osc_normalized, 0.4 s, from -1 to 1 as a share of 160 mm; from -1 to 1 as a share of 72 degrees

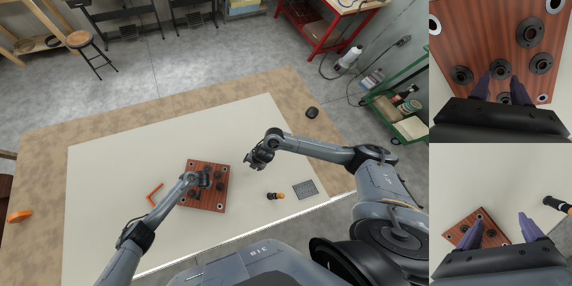R 321 -272 232, 0 1 -100, -77 -64 -1, 77. L 320 16 77, 2 1 -100, 72 69 2, 44. Base. Camera 213 -17 1023, 35 -11 -93, -30 -95 0

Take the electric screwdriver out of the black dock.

[0.000, 0.000, 0.000, 0.000, 0.000, 0.000, -0.63, 0.006, -0.001, 0.053, 0.000, 0.000, 0.000, 0.07, 0.000, 0.000, 0.000]
